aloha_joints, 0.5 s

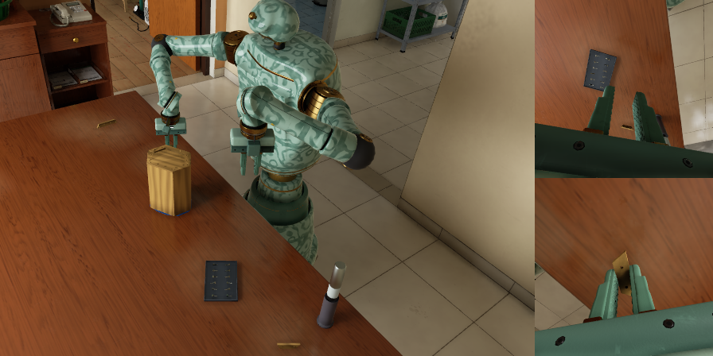R joints 84 57 -100 126 -139 91 -20, 376 -231 53, 0 0 -100, 91 -41 0, 16. L joints 116 66 -80 111 -130 142 -126, 429 332 342, 0 0 -100, -87 49 0, 24. Torso joints 279. Base. Camera 1064 1143 1133, -51 -59 -62, -80 60 9
[2.020, 1.146, -1.402, 1.934, -2.265, 2.471, -2.201, 0.22, 1.461, 0.995, -1.749, 2.200, -2.422, 1.588, -0.357, 0.14, 0.279, 0.000, 0.000, 0.000]

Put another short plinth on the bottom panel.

[2.021, 1.146, -1.403, 1.934, -2.266, 2.472, -2.202, 0.22, 1.698, 0.899, -1.617, 2.191, -2.218, 1.838, -0.416, 0.08, 0.279, 0.000, 0.000, 0.000]
